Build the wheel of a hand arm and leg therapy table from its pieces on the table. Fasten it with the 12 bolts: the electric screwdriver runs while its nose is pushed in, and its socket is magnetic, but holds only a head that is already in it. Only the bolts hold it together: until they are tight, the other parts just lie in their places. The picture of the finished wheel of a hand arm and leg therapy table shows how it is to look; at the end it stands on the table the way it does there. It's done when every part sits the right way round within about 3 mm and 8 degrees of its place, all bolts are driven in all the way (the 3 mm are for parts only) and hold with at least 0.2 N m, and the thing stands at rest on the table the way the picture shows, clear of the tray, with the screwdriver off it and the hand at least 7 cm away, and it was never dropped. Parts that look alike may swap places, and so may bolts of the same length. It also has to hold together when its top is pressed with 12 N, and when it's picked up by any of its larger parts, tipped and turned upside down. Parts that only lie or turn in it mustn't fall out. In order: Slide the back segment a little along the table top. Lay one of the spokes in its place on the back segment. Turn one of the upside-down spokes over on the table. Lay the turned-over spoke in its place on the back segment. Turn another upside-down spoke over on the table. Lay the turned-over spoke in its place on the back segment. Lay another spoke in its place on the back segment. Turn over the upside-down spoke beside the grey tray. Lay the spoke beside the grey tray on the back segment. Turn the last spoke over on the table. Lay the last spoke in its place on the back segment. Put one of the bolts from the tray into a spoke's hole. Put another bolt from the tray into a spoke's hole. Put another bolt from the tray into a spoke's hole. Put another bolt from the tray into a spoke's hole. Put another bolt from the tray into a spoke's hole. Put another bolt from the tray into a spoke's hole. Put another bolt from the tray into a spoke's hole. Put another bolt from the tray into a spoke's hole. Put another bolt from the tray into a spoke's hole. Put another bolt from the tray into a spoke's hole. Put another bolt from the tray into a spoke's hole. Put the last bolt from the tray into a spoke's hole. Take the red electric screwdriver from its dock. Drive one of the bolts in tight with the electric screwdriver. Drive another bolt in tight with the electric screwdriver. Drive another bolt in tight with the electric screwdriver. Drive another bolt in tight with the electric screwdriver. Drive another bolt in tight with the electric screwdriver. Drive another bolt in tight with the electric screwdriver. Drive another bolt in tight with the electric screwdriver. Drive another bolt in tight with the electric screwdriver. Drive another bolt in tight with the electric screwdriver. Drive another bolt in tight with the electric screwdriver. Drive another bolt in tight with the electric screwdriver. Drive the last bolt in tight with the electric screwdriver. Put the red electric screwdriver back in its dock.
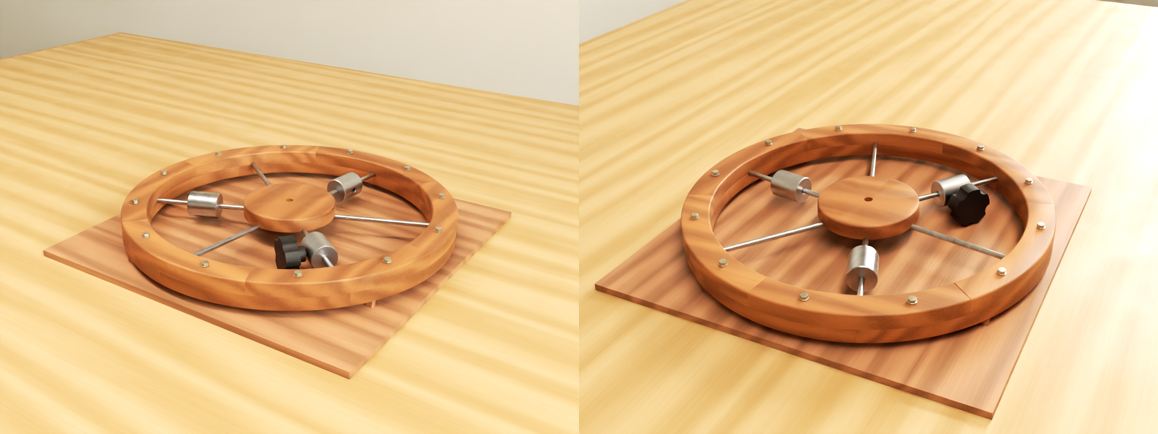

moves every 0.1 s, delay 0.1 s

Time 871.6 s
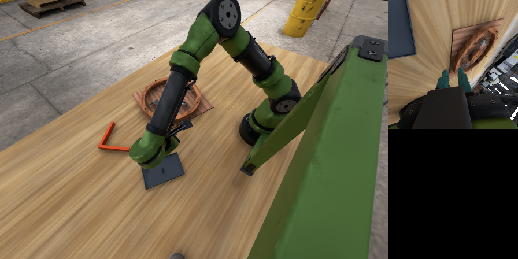C557 R481610316504570571428452551024e515530331

R496503481501485490500
R497503480501485490500
R496503480501484489500
R495504481501484489500
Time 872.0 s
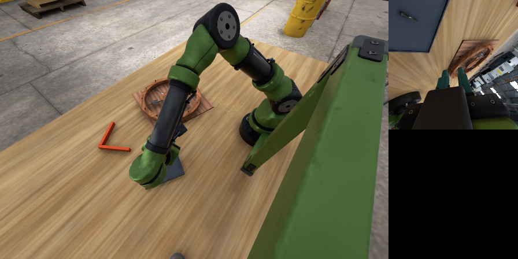C557 R479611307498568573412465531024e514532323

R495505481502485489500
R495506480502485489500
R494507479502485489500
R494508479502485489500e496512483
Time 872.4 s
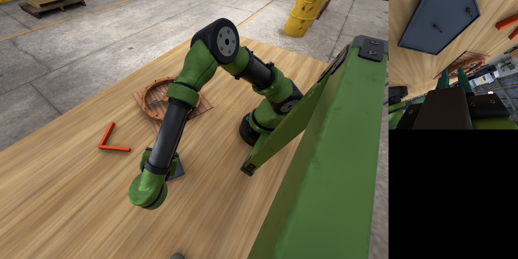C557 R477613298493567574402480509024e513536315

R494509479502485490500
R495512479502485490500
R496515480503486490500
R496517483502489492500
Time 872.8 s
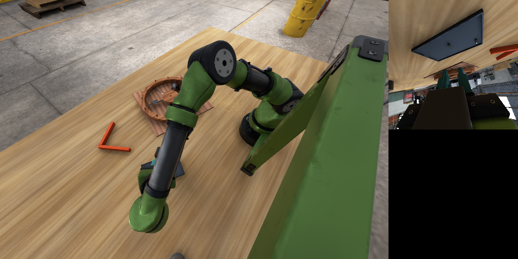C557 R474620288487565574401498484024e511542307

R497517489501494496500
R499515494
R500508497
hold
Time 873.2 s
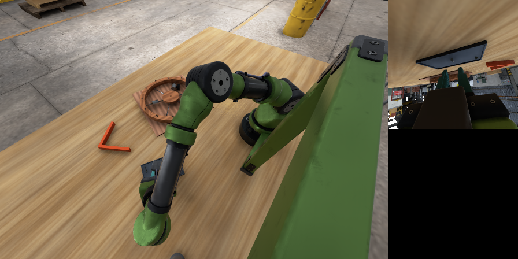C557 R474624286486565574402500481024e510546303

hold
R500500501
hold
hold
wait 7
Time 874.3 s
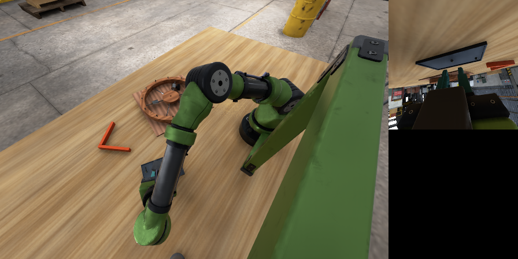C557 R474624286486565574402500481024e510546303

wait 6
R500500500500500500495
R499502500500501500500
R498504499500502500495
R499506499500502500504
R500507500500501500504
R500507500
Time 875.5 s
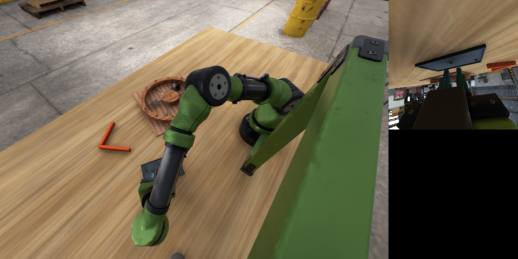C557 R473627286488565575401500484013e509548302

R500507500
R500506500
R500505500
R500504500
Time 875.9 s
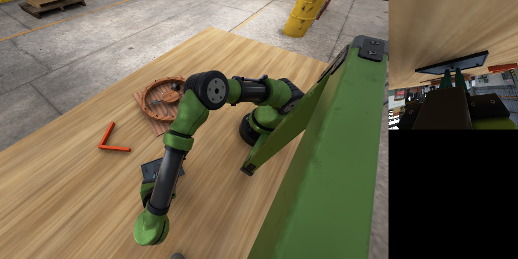C557 R473629286488565575401500484013e509550302

R501503500500500500503
R501502500
hold
R500501500500500500496
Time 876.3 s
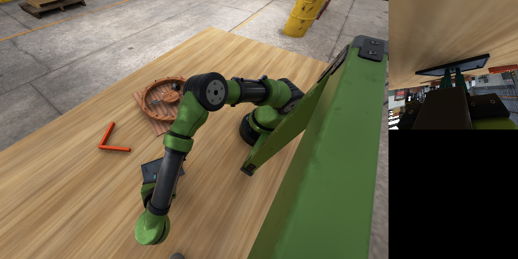C557 R474630286487565575401500484016e509550302

R500501501500500500495
hold
R500501500500500500495
hold
R500501500499500500497
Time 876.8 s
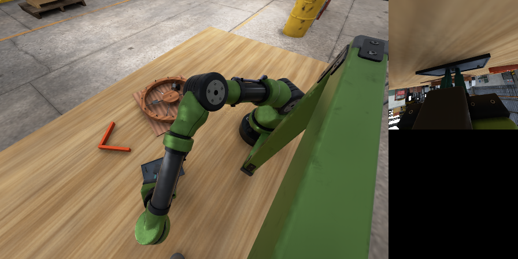C557 R473630286487565575401500484011e509550302

R501501500500500499497
hold
R500501500500500500497
R500501500499500500497
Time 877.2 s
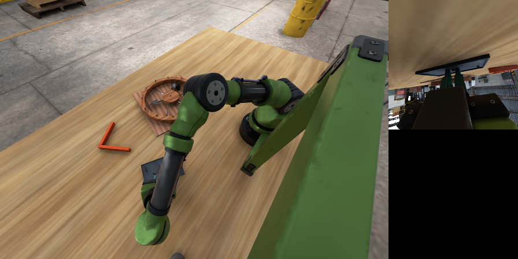C557 R473630286488565575401500484007e509550302

Re497502504
hold
hold
R500501501500500500504
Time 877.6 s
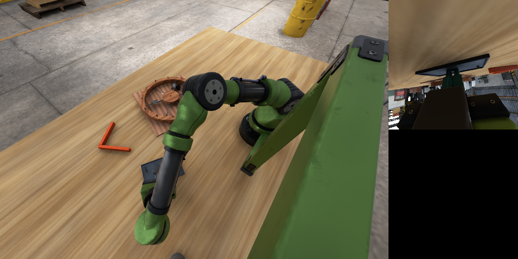C557 R473630286488566574401500484006e508551303

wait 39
R501494503
R503485507
R505479513499505504500
R508478519498512508500
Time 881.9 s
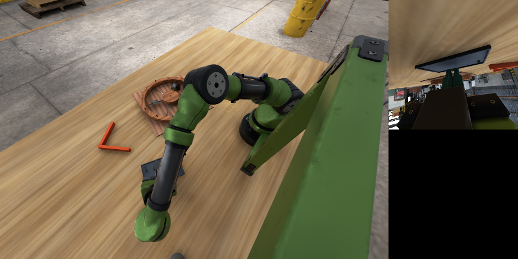C557 R475625289488566574401497486006e509546306

R510480526498515509500
R512482531498516510500e503481530
R513484535499516510500
R513485536499516510500
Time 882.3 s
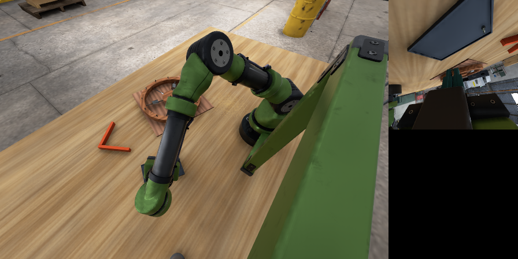C557 R480616304496567574403481512006e511537319

R513487536499516510500
R513490536499516510500
R513491535499516510500e510487530
R512490533500516510500
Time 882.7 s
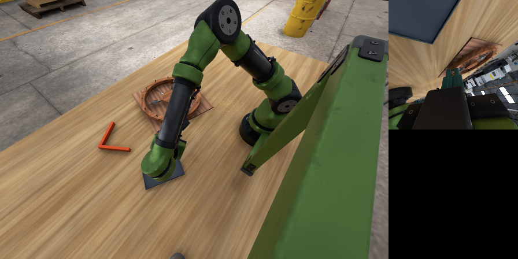C557 R485612317502568573411468532006e516529332

R511491530500516510500
R510493527500516510500
R509494525500516510500e510493520
R509494523501516509500
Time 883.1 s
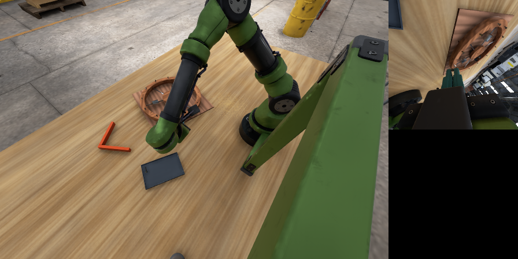C557 R490608331510569571430454554006e521525341

R508494521501516509500
R507494519501516510500
R507495517501516510500
R507496515502516510500
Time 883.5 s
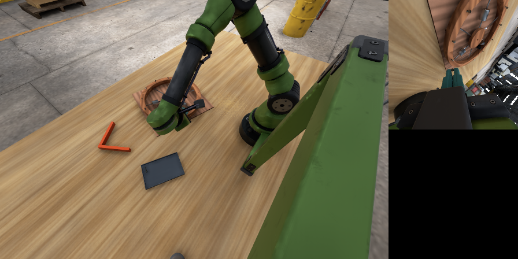C557 R493606338516570569449445567006e526522347

R505496514502516510500e507498511
R505496513502516510500
R504497512502516509500
R503497510502516509500
